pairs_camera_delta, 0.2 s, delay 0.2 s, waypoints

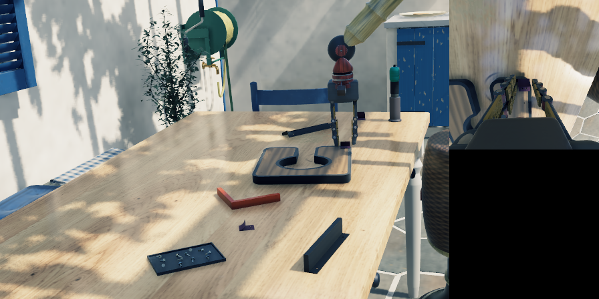R 375 -36 2071, 9 96 26, 98 -3 -20, 38. Base. Camera 591, -8 -96 -26

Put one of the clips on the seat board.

position x=-4 y=-32 z=-9 rotation rx=-0.1 ry=-0.1 rz=+0.2 | base forward=+0 left=+0 turn_left=+0.0
